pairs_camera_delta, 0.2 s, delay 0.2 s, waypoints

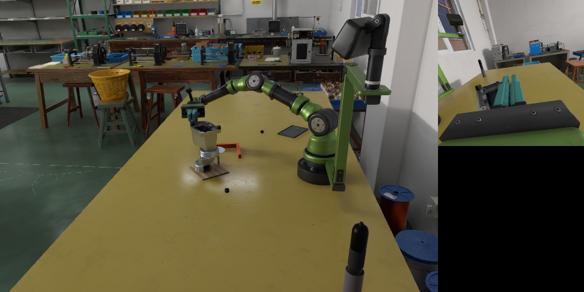R -105 -112 1349, 1 34 -94, -100 4 0, 6. Camera 648, -4 -92 -39

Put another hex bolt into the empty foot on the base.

position x=+0 y=+4 z=+2 rotation rx=+0.4 ry=-0.1 rz=-0.4 grip=-6
